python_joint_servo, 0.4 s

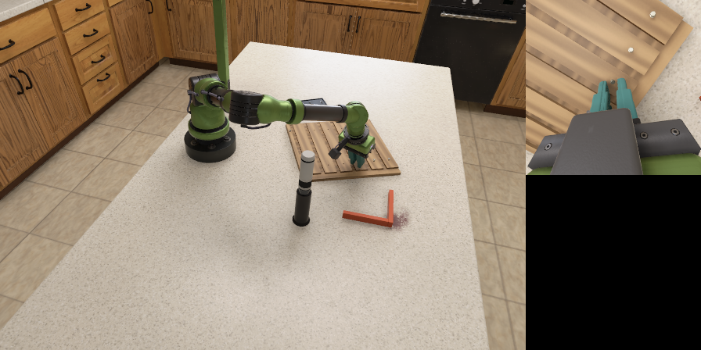R joints 51 70 76 98 -79 64 -47, 480 37 32, 15 32 -93, 91 -41 1, 14. Camera 465 -930 772, -22 72 -66, 95 30 1
arm.servo_j([0.897, 1.228, 1.321, 1.710, -1.379, 1.125, -0.813])
arm.gripper.move(0.014)

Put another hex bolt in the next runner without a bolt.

arm.servo_j([0.898, 1.219, 1.328, 1.710, -1.371, 1.133, -0.816])
